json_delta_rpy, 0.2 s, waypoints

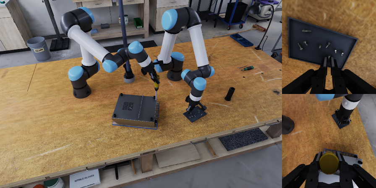R 371 131 267, 11 48 -87, 98 -20 1, 36. L 510 354 29, -5 -2 -100, 55 -83 -1, 8. Camera 1235 -185 999, -71 17 -69, 25 97 -2

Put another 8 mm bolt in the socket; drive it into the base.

{"right": {"position": {"x": 1.5, "y": 1.4, "z": 0.1}, "rotation": {"roll": -0.5, "pitch": 0.2, "yaw": -0.1}, "grip": 0.31}, "left": {"position": {"x": 0.1, "y": 0.0, "z": -0.4}, "grip": 0.11}}
